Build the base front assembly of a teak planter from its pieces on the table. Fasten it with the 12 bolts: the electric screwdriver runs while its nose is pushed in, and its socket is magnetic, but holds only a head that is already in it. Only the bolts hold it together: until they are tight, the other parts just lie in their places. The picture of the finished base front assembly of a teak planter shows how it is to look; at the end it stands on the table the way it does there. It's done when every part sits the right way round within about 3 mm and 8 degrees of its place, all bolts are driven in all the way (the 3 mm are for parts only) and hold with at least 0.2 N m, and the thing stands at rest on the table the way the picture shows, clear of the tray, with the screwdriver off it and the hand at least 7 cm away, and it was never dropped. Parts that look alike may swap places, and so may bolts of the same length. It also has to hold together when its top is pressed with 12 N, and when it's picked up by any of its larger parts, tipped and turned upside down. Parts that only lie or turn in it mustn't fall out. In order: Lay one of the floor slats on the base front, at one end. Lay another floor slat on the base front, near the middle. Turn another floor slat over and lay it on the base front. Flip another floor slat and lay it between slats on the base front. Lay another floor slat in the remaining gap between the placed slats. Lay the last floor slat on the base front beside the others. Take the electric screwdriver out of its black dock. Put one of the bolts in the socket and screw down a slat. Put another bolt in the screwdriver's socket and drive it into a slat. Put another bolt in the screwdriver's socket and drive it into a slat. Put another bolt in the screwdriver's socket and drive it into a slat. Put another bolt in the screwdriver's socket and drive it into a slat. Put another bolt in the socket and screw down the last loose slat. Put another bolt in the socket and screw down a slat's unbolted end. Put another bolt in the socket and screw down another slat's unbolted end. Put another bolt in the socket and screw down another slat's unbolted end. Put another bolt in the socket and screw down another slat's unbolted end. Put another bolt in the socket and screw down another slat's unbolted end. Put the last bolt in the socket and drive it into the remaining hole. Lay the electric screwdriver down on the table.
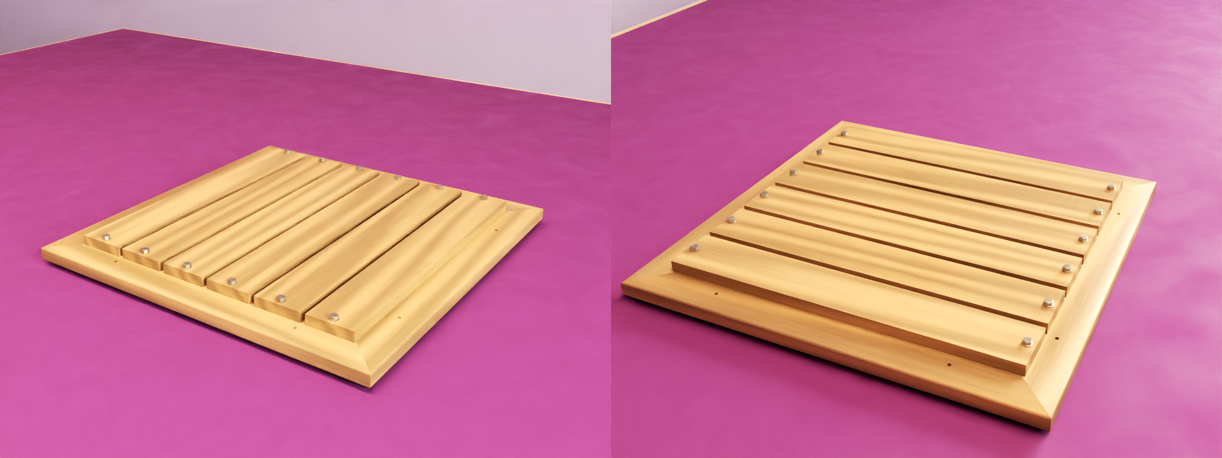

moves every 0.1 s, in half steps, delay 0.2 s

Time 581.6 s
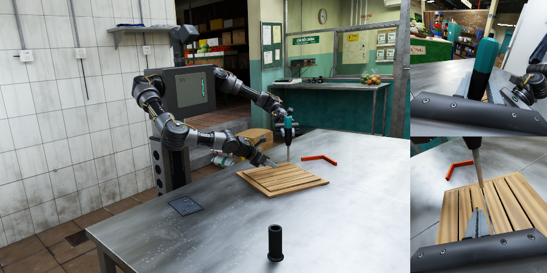C514 R572627592579555527532500405002e457573550 L584586588481501402402500519032e597575719

R438480494512500465500 L400462493
R438482496513500467500 L400462493
R444482496511500469500 L404464494
R451484496510500472500 L415472495
R459486496507500477500 L434488497
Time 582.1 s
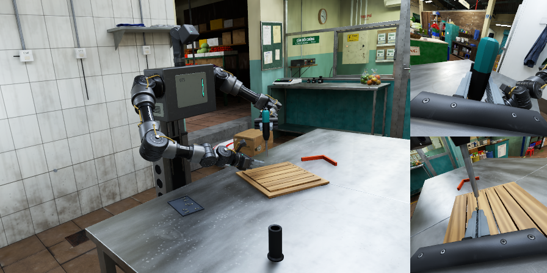C514 R557622591591529531533500405002e436582549 L558577586481500402402500519032e594580712

R468490497505500482500 L458504498
R477494501504500486500 L481520500
R485496500503500491500 L496522501
hold
hold
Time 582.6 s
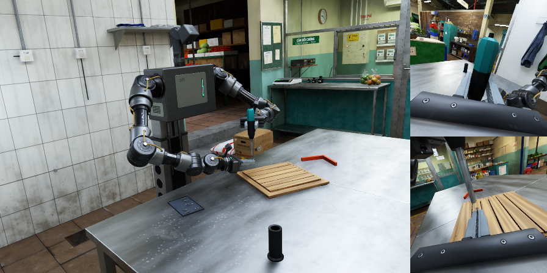C514 R548619590594511532533500405002e427586551 L546578585481500402402500519032e590586709

hold
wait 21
L498500501
L498502501
L500502500
L500502500
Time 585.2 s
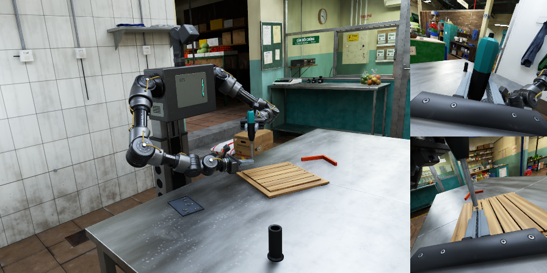C514 R548619590594510532533500405002e426586551 L546579585481500402402500519032e590586709

L500502500
L498504501
hold
hold
hold
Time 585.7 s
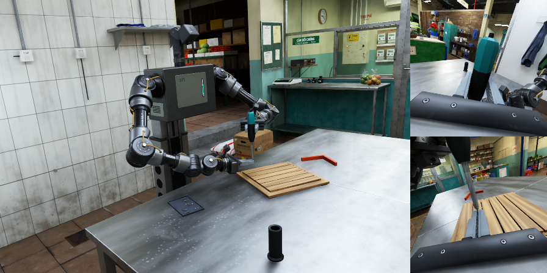C514 R548619590594510532533500405002e426586551 L546580585481500402402500519032e589586709

hold
R500498500
hold
hold
L501500502501500502500
hold
hold
L498498501
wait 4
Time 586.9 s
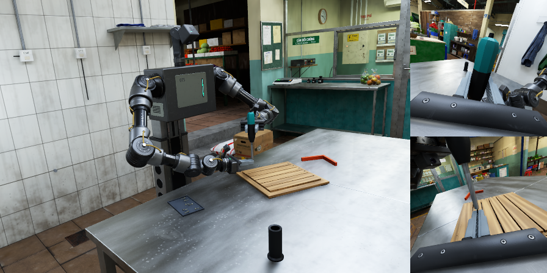C514 R548619590594510532533500405002e426586551 L546580585481500402402500519032e590586709

L498502501
L500506500
L500510500
R501496502 L501512502
L499512503
L499512503
L498510501
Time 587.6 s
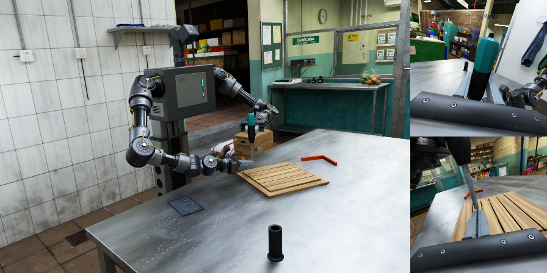C514 R547620590594511532532500405002e426586551 L546581585481500402402500519032e589587710

hold
hold
L500500500
L500498500
L500496500
